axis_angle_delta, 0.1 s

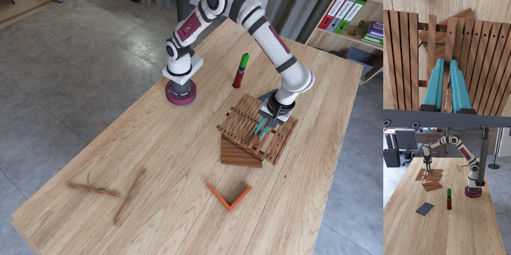R 447 -107 185, 0 -8 -100, -100 2 0, 10. Camera 410 -489 725, -28 41 -87, 82 57 0

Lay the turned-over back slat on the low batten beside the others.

position: 0.0 0.0 -0.1; rotation: -0.77 0.41 0.49 0.3; gripper: 0.7
